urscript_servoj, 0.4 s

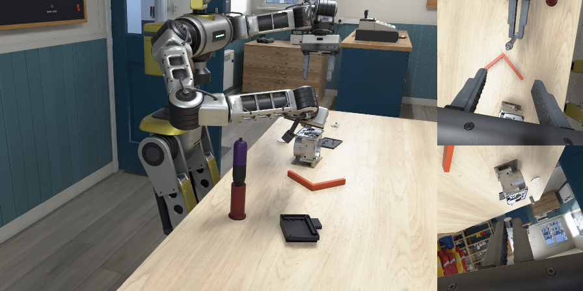R joints 45 52 -49 95 119 -69 -60, 436 -130 980, -7 86 -51, -99 1 16, 9. L joints 101 23 -86 95 -74 74 -22, 437 -27 1100, 4 -40 -92, -100 5 -6, 60. Torso joints 444. Base. Camera 626 -1400 1338, -32 89 -33, 94 35 3
servoj([0.7874, 0.9069, -0.8495, 1.6585, 2.0851, -1.2098, -1.0481]) # right
rq_move(234) # right
servoj([1.7589, 0.4068, -1.5029, 1.6565, -1.2979, 1.2955, -0.3770]) # left
rq_move(115) # left
set_torso([0.444])
set_base([0.000, 0.000, 0.0000])

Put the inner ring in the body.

servoj([0.7516, 0.7833, -0.8271, 1.6056, 2.0719, -1.1770, -1.2468]) # right
rq_move(255) # right
servoj([1.7588, 0.4070, -1.5024, 1.6564, -1.2976, 1.2961, -0.3781]) # left
set_base([0.000, 0.000, -0.0003])
